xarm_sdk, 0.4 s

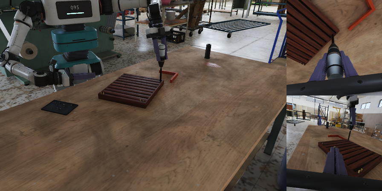R 441 -23 101, 0 99 -11, 100 0 0, 2. L 572 341 176, 33 1 -94, 0 100 1, 37. Base. Camera 1524 -322 559, -77 44 -47, 49 87 0
right.set_servo_cartesian([441.0, -22.8, 101.0, 179.1, -83.4, 91.1])
right.set_gripper_position(10)
left.set_servo_cartesian([572.2, 341.2, 176.5, 179.6, 19.4, -180.0])
left.set_gripper_position(246)
base.move(0.0, 0.0, 0.0)

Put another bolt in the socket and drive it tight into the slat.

right.set_servo_cartesian([439.7, -10.7, 100.2, 179.4, -83.8, 90.8])
right.set_gripper_position(1)
left.set_servo_cartesian([572.2, 341.3, 171.7, 179.8, 19.5, -179.9])
left.set_gripper_position(3)
